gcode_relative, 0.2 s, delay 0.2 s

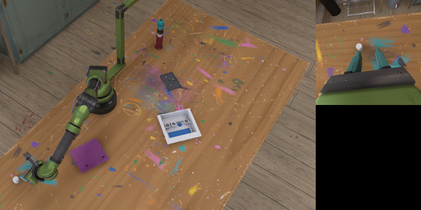R 21 -529 63, -67 -8 -74, -12 99 0, 41. Camera 841 -889 1657, -29 51 -81, 83 56 6

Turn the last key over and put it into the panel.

G91 G1 X-7.5 Y-10.3 Z-11.8 A-0.1 B0.5 C-0.6 S40.9
